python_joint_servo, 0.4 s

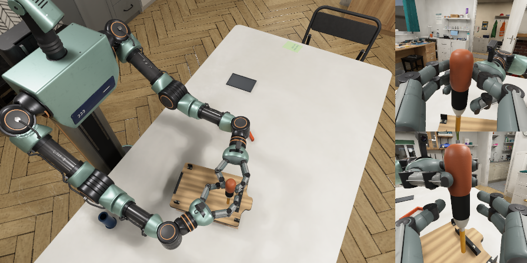R joints 42 2 53 88 -67 6, 722 -41 239, 40 92 -1, 92 -40 0, 49, tips 0 -34 146, 12 33 147, -12 33 147. L joints 50 -5 46 86 -70 6, 723 -32 281, 30 -96 2, -96 -30 0, 27, tips 0 22 144, 12 -22 146, -12 -22 146. Torso joints 671. Base. Camera 832 -345 1088, -32 46 -83, 86 51 -5
right.servo_j([0.737, 0.033, 0.933, 1.541, -1.177, 0.104])
right.gripper.move(0.049)
right.move_thumb(0.000, -0.034, 0.146)
right.move_index(0.012, 0.033, 0.147)
right.move_middle(-0.012, 0.033, 0.147)
left.servo_j([0.870, -0.082, 0.800, 1.501, -1.213, 0.101])
left.gripper.move(0.027)
left.move_thumb(0.000, 0.022, 0.144)
left.move_index(0.012, -0.022, 0.146)
left.move_middle(-0.012, -0.022, 0.146)
torso.move(0.671)
base.move(0.000, 0.000, 0.000)

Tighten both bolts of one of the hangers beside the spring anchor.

right.servo_j([0.754, -0.067, 0.883, 1.477, -0.975, 0.070])
right.gripper.move(0.050)
right.move_thumb(0.000, -0.033, 0.146)
left.servo_j([0.934, -0.024, 0.678, 1.555, -1.160, 0.035])
left.gripper.move(0.012)
left.move_thumb(0.000, -0.010, 0.129)
left.move_index(0.012, 0.004, 0.135)
left.move_middle(-0.012, 0.004, 0.135)
